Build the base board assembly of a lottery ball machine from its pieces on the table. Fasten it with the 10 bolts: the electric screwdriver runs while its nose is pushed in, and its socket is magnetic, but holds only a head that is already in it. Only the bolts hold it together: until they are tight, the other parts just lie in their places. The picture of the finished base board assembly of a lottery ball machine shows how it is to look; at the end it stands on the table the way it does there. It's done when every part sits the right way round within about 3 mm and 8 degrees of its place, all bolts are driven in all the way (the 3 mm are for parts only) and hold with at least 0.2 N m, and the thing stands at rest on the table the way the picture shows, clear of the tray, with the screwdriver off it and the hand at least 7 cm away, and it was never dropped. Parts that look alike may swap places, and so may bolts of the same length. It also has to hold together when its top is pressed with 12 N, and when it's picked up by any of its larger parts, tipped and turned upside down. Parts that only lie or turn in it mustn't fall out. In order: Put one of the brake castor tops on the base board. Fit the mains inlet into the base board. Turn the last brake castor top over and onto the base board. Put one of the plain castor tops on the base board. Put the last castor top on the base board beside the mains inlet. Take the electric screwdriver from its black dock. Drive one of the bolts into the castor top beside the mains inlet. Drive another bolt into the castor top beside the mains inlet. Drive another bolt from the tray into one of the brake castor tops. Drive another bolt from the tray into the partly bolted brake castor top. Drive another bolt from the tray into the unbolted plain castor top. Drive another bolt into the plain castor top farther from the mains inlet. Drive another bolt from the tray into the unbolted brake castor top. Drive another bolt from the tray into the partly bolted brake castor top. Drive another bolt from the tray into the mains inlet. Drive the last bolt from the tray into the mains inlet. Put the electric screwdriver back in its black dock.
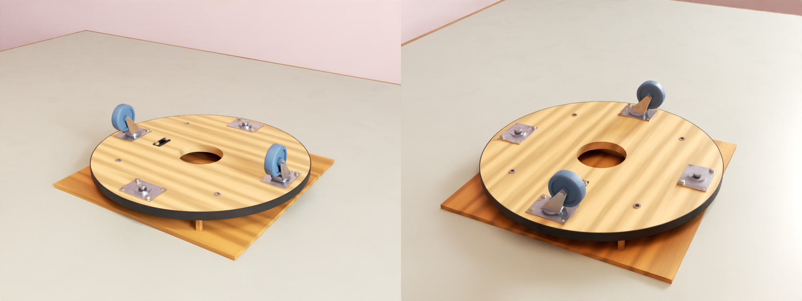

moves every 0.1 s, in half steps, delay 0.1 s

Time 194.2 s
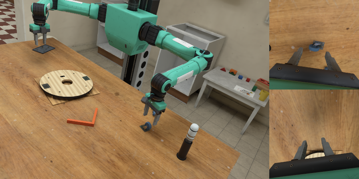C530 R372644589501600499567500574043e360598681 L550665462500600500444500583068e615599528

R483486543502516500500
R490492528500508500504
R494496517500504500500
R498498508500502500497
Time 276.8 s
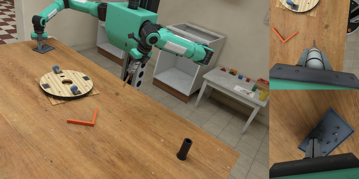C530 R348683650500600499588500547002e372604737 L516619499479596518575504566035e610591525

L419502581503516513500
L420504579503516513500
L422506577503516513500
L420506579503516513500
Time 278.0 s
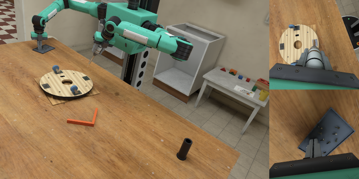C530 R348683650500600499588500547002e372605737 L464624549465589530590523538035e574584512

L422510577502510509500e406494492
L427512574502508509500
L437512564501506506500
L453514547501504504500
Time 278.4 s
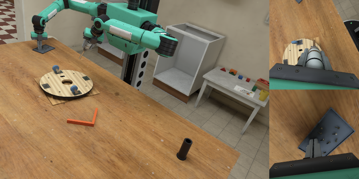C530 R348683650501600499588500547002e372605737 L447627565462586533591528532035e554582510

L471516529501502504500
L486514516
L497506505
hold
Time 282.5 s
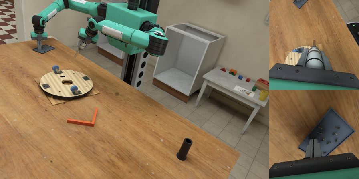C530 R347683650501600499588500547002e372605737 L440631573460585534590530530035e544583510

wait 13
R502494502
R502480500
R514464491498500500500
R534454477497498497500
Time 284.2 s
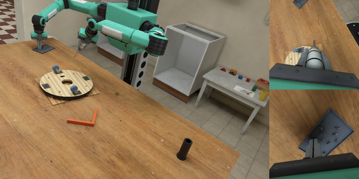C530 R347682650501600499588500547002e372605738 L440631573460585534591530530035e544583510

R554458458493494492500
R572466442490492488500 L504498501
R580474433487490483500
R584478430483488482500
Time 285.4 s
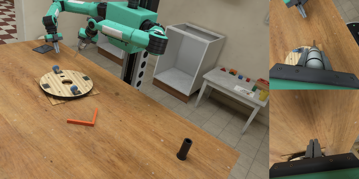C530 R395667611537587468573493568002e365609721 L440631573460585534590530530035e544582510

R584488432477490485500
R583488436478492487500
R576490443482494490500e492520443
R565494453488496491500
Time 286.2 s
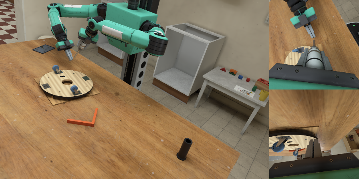C530 R423664588554571454565499576002e362618700 L440631573460585534590530530035e544583510

hold
hold
hold
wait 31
L502498500505490497500
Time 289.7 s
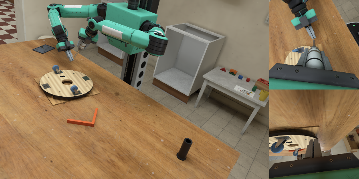C530 R424665587554570454565499576002e362618700 L440631573460585534590530530035e544583510

L502498500510478492500
L503498503517466487500e500490502
L505500503522454482500
L505500503525446479500
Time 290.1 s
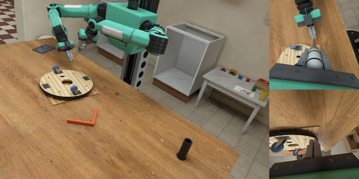C530 R424665587554570454565499576002e362618700 L440631573460585535584519550035e544582511

L503502503527442477500
L503502503527440477500e499484504
L503500503527440477500
L503500503527444479500
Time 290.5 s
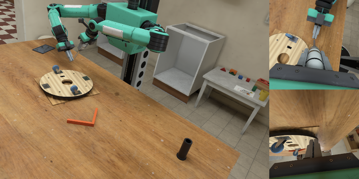C530 R424665587554570454565499576002e362618700 L440632573460585534555492583035e544579511

L503500503525448481500
L503500503520458484500e497486503
L503498503513472488500
L502498502508486493500
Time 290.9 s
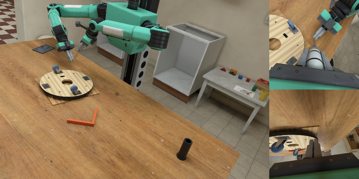C530 R424665587554570454565499576002e362618700 L441633574460585534519471594035e544575512

L502498500502494498500
hold
hold
hold
hold
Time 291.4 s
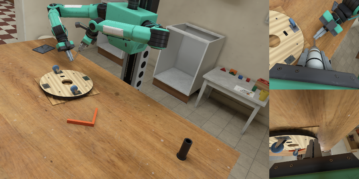C530 R424665587554570454565499576002e362618700 L440633574460585534516470594035e544575512

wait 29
L497502503502500500500
L492508509
L488514510
L488516510502500500500
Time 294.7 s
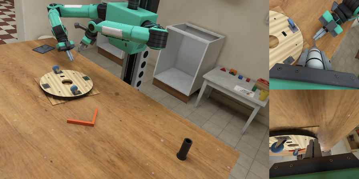C530 R424665587554571454565499576002e362618700 L439635575460585535516469594035e543575512

L492514509
L497508505
L499500504500500502500
L499498506
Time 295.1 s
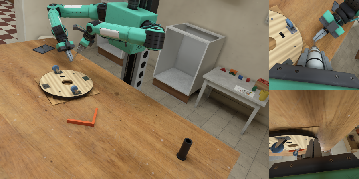C530 R424665587554571454565499576002e362618700 L437638576460584536516468593035e540577512

L500498502
R504496499498500500500 L500500498
R504496499 L504500499
L505500503
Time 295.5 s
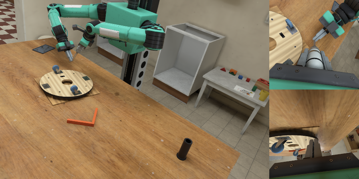C530 R424665587554571454565500576002e362618700 L437638576460584536517468593035e539577512

L503498505
L499496504
L500498502
L502500498500502502500
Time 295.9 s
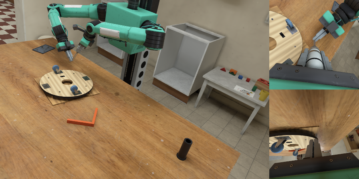C530 R424665587554571454565500576002e362618700 L437638576460585535516469594035e540577512

L502502498490524510500
L500502502477550522500
L500502502470564526500e494518499
L500500502467568528500
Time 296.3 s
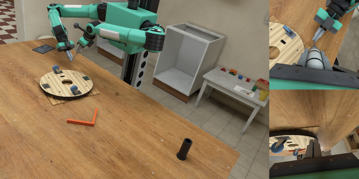C530 R424665587554571454565500576002e362618700 L437638576460584536542482589035e540579512

L500498502467568528500
L500498500467568528500
L500500500469568528500
L500500500469566528500e497518497
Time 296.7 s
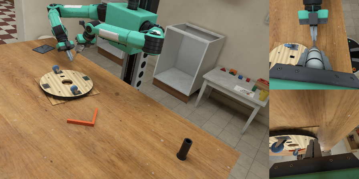C530 R424665587554570454565500576001e362618700 L436638576460585536581514556035e539583511

L502500502484534515500
L502500502502494498500
L502500502508484493500
hold
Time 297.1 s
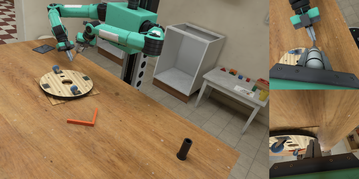C530 R424665587554571454565500576002e362618700 L436638576460584536588524541035e539585511

L502500502502496498500
hold
hold
hold
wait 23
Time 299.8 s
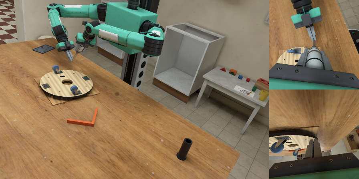C530 R424665587554571454565499576002e362618700 L436638576460584536587523543035e539585511

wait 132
R502498500500500500514
R502498500500500500512
hold
hold
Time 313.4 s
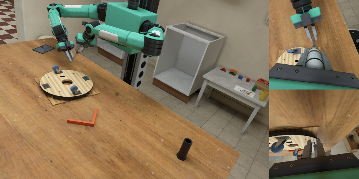C530 R424665587554571454565499576014e362618700 L436639576461584536587522543035e539585511

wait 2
R499496504 L505490497
R492488509 L509480494
R481482521499498504500 L505470487497498497500
R467484538498492510500 L486466479495490487500
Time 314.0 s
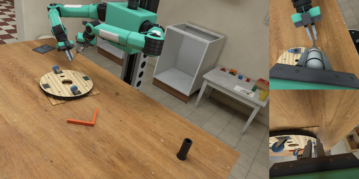C530 R423664588554571454565499576014e362617701 L437637575460584536587522543035e540584511

R453490555497486516500 L463468472491480474500
R441498567497482522500 L442476465484470462500e404434539
R431502575498476528500 L430484463477462456500
R426502578499470533500 L427496466474460458500
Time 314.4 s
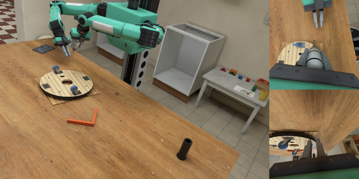C530 R413662599550576457558508581014e364613713 L430631569473593525584510554035e528574515

R428502581500464537503 L439510471475462464500
R430504579502462539500 L458528477479472473500
R432506578504460538495 L477536485485482484500
R430508579507456536500 L491534492493492494500
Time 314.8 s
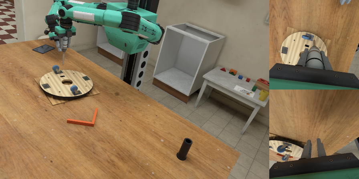C530 R396663616537587468531521593017e367608727 L416634562497600504568499573035e505566528

R428510581507454536500 L501522496
R428510579509456535500 L502508498500500500500
R428510579510456531500
R428508579513458527500
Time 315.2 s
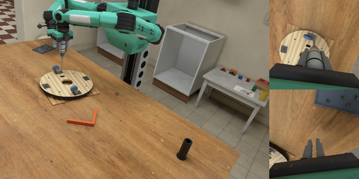C530 R379666636519597484489519598012e373604739 L414640561500600501565500576035e501568530

R430508579513460525503 L504498501
R433512576511464523500
R440520569511470517495
R451528555510478512500
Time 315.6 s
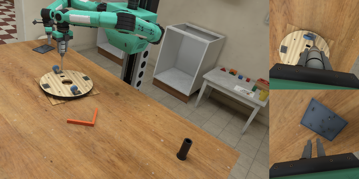C530 R365668651507600494462508592015e377602746 L414640561500600501565500576035e501569530

R466530536506486509500 L502496500
R484530517
R497524505
hold
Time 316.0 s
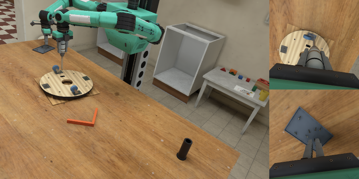C530 R357675660501600499451502587009e379602749 L414640561500600501565500576035e501569530

hold
hold
hold
hold
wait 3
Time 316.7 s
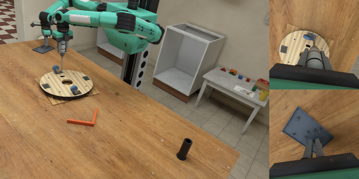C530 R357677660501600499451501587009e379602749 L414640561500600501565500576035e501569530

hold
hold
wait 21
R502500500 L504498501
R502508500 L507508497
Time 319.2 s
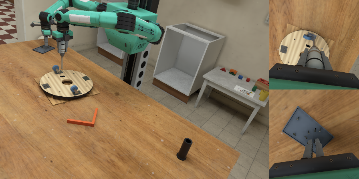C530 R357677660501600499451501587009e379602749 L414640561500600501565500576035e501569530

R504516501502502500503 L509518496
R504520499502504500503 L507518497
R504522499500502500496 L504512499
R504518501 L502506498
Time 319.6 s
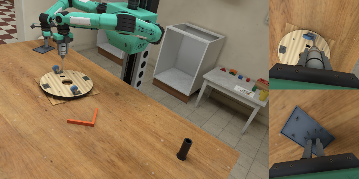C530 R357680659501600500452501588012e378603748 L415643561500600501565499576035e502570529

R502510502 L502500498
L506500499
L508500502
L503500503e494496507
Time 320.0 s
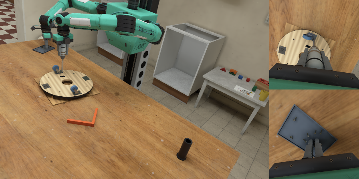C530 R357683660501600499452501588007e378603747 L415644560499600501565500576035e502571528

L498500502
L500496500
R502500500 L505496497
L506496499
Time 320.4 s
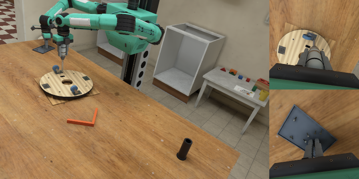C530 R357683660501600499452501588007e378604747 L415645560500600501565499576035e502570529

L505496503
L502498502
hold
hold
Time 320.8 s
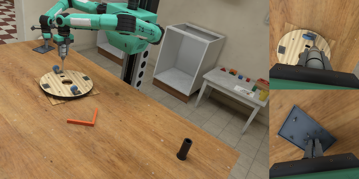C530 R357683660501600499453501588007e378604747 L416645560499600501565500576035e502570529

hold
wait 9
R502500500500500500493
L502498500
L502500500
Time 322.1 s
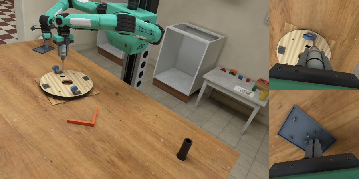C530 R357683660501600500453501588001e378604747 L416645560500600501565500576035e502570529

L502500498
L501500496
L502500498
L506500501
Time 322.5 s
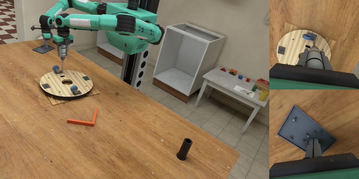C530 R357683660501600500453501588002e378604747 L415645560500600502565499576035e502571529

L505500503
L501500504
L500502502
L502504500
